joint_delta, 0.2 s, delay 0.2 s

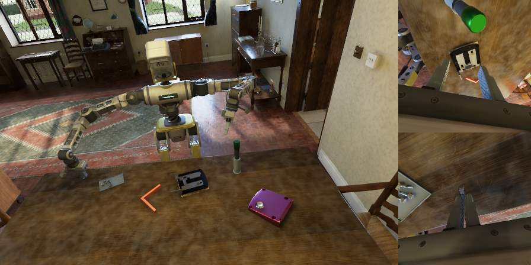R joints 28 81 -45 69 -93 83 -1, 309 -594 64, -20 4 -98, -23 -97 0, 5. L joints 92 83 -79 119 -76 78 -74, 395 294 283, 25 -33 -91, 89 -28 35, 52. Torso joints 415. Base. Camera 1391 94 987, -82 4 -57, 13 99 -11

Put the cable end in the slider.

R514484508660495527776495 B500500500
